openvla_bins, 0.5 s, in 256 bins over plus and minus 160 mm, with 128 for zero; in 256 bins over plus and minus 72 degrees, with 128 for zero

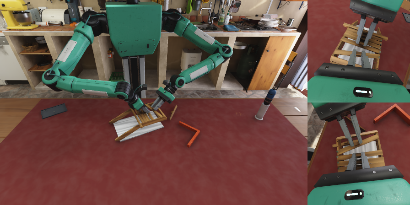R -42 43 947, 53 50 69, 43 54 -72, 17. L 5 28 967, -66 75 -3, -58 -49 65, 17. Base. Camera 700, 1 -80 -60

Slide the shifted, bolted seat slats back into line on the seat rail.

129 128 128 128 128 128 20 128 128 128 128 128 128 0 128 128 128
